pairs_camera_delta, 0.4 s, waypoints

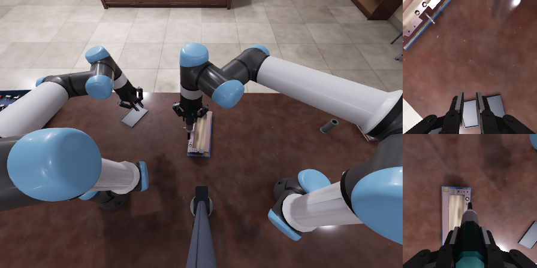R -46 -65 683, -9 51 86, -100 -6 -7, 29. L -314 -140 837, 21 51 84, -71 66 -23, 18. Camera 847, 0 -50 -87

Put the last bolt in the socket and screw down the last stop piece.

R: position x=+11 y=+41 z=+4 rotation rx=+0.5 ry=+4.4 rz=-2.7 grip=-10 | L: position x=-26 y=-1 z=-12 rotation rx=+3.6 ry=-0.6 rz=+20.3
